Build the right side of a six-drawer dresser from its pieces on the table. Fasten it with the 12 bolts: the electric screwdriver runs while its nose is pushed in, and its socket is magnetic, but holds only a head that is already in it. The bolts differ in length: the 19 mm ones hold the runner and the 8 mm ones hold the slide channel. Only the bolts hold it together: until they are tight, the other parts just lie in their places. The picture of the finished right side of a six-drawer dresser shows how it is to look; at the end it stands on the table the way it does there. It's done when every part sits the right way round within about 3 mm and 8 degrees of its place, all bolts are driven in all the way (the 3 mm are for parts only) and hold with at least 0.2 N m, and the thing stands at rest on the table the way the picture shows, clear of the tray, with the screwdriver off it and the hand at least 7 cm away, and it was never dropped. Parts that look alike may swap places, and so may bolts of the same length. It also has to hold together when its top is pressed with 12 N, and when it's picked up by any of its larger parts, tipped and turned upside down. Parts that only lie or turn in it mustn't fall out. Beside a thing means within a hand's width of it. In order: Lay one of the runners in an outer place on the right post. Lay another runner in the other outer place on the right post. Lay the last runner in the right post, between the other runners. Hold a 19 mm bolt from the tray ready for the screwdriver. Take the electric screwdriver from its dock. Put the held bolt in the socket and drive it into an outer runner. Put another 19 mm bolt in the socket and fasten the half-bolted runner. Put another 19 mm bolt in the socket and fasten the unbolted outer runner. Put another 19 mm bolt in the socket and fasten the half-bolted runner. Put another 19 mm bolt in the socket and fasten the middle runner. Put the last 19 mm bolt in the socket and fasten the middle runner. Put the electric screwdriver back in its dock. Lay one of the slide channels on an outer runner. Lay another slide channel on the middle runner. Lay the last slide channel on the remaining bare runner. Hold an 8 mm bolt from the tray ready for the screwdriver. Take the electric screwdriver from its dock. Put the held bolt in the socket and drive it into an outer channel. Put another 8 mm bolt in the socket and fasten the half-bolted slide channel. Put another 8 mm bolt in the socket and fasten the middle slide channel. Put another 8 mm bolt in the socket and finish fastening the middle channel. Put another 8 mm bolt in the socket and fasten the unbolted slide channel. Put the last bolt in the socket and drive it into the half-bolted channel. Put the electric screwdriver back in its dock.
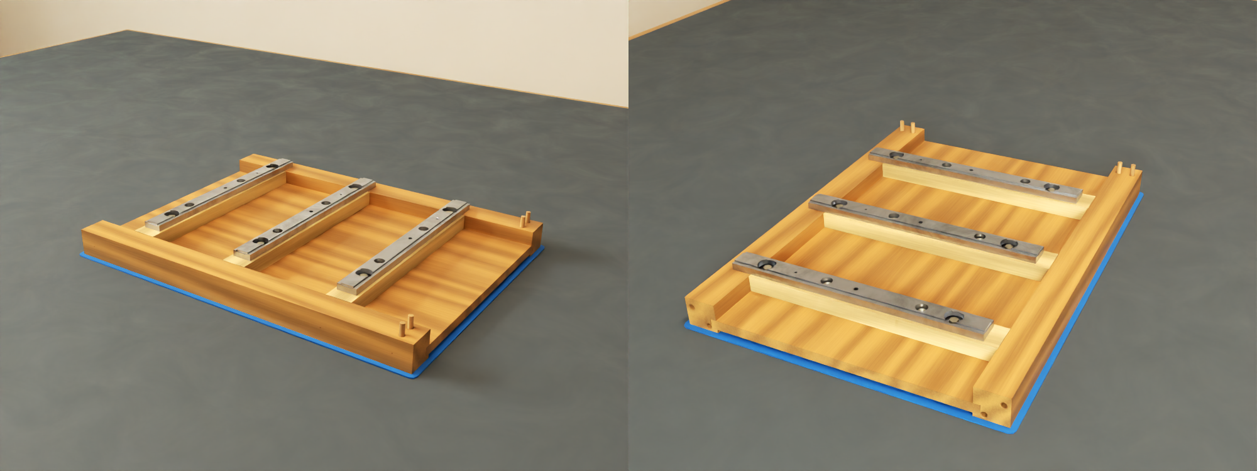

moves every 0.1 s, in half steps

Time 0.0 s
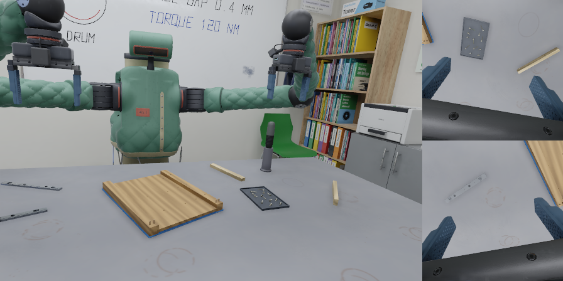C513 R409521402500600500594500533110e305519449 L564511456500600501594500533110e609510561

R499498503 L499498503
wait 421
Re505494496 Le499494494
hold
Re501490497 Le500490496
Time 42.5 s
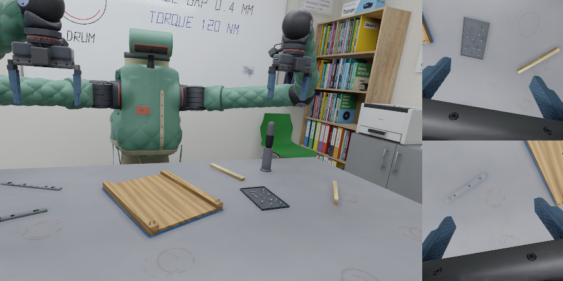C513 R409521402500600500594500533110e304518449 L564511456500600501595500533110e609508562

L499502503
R498496501e503488496 Le499486494
Re501488497
Re502484499
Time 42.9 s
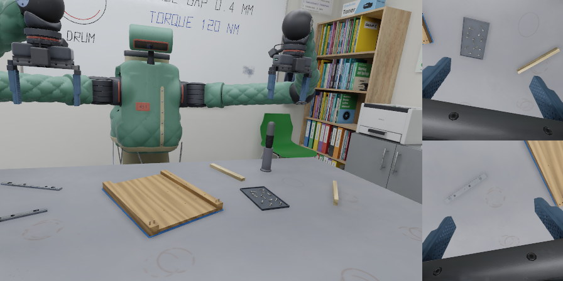C513 R409521402500600500594500533110e303515450 L564511456500600501594500533110e610505563

Re502488499 Le500488496
Re503488496 Le501482497
R501494502e501478497 Le503472496
Re500482500 Le503482496
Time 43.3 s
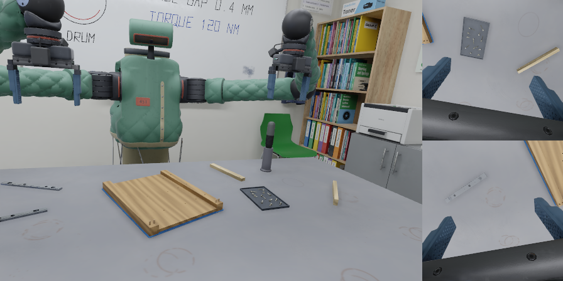C513 R409521402500600500594500533110e301510451 L564511456500600501594500533110e611501564

Re502482499 Le503480496
Re502480499 L498498501e500478496
Re502478499 Le500478496
Re502478499 Le500478496
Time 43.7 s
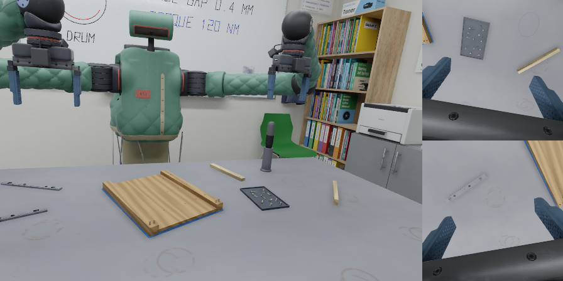C513 R409521402500600500594500533110e299505452 L564512456500600501594500533110e612496566

Re502476499 Le501476497
Re504478498 Le501476497
Re504476498 Le500474496
Re504476498 Le500474496
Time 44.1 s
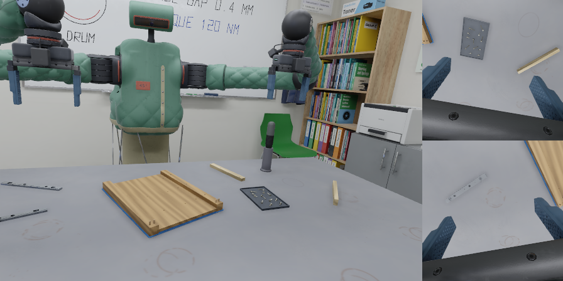C513 R409521402500600500594500533110e298499453 L564511456500600501594500533110e613490568

Re504476500 Le500474496
Re504474500 Le499474494
Re504474500 Le499474494
Re506474499 Le499474494
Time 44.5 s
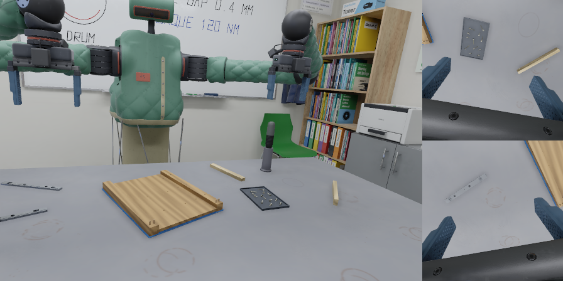C513 R409521402500600500594500533110e296493454 L564511456500600501594500533110e613483569

Re506478499 Le499474494
Re508478498 Le498474492
Re508476498 Le497476493
Re508476498 Le497476493
